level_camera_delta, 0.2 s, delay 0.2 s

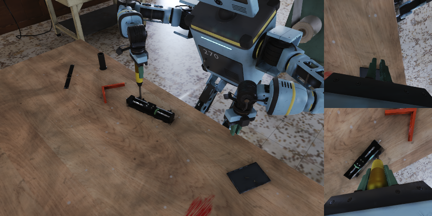R -107 690 984, 0 100 0, -43 0 90, 35. L 308 758 667, 0 100 0, 96 0 27, 11. Base. Camera 879, 0 68 73, 100 -1 0

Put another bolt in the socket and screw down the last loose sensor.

R499502501500500500491 L500500500
